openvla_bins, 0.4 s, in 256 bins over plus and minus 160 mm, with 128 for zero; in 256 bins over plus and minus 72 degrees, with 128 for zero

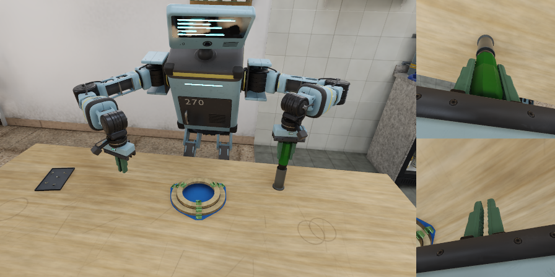R -331 117 969, -4 84 54, -90 -26 34, 9. L 293 66 957, -2 88 47, -100 -5 4, 33. Base. Camera 656, 2 -88 -47

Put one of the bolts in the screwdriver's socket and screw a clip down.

57 126 127 129 116 120 21 128 128 128 128 128 128 1 128 128 128
